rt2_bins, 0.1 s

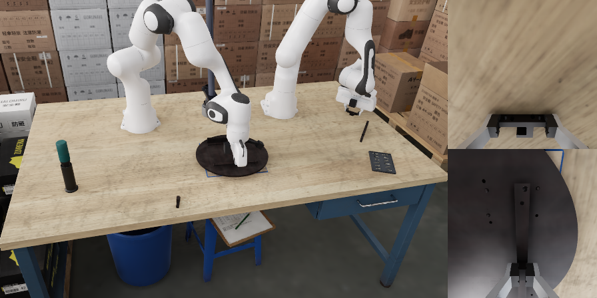R 480 -11 44, 0 0 -100, 100 -7 0, 7. L 138 733 14, 0 0 -100, 77 64 0, 53. Camera 1710 -426 961, -80 23 -56, 26 97 4

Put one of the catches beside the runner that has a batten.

0 128 128 128 128 128 128 255 128 128 128 128 128 128 117
